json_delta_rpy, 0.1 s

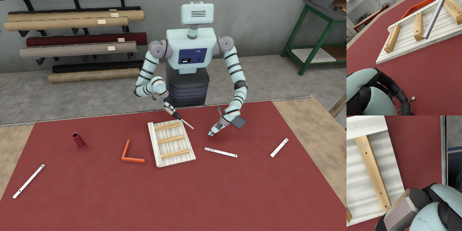R 466 -175 116, 68 58 -45, -50 -9 -86, 24, tips 9 20 104, 18 59 106, 3 54 105. L 592 50 13, -16 -13 -98, -63 78 1, 0, tips 15 -35 89, 16 -46 90, 6 -38 53. Base. Camera 1255 -294 981, -66 10 -75, 13 99 1

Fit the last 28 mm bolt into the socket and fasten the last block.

{"right": {"grip": 0.11}, "left": {"position": {"x": 5.3, "y": -10.2, "z": 0.1}, "rotation": {"roll": -0.5, "pitch": 0.3, "yaw": 3.3}}}
